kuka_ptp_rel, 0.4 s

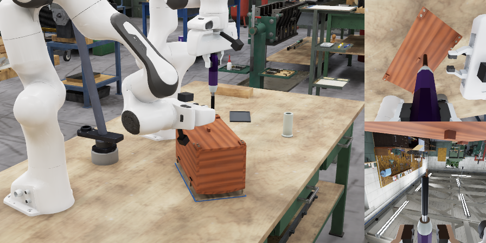R joints 27 -10 -5 158 120 67 27, 425 -65 285, 25 96 -7, -97 25 -1, 25. L joints 35 -6 8 114 1 73 -152, 442 -2 415, 0 0 -100, -26 -97 0, 28. Camera 1131 -1455 757, -46 83 -32, 88 48 -1

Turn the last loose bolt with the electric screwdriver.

L: PTP_REL {A1 -0.88, A2 -6.07, A3 -1.35, A4 7.12, A5 0.57, A6 -1.06, A7 -2.55}
L: GRIP(0.0)
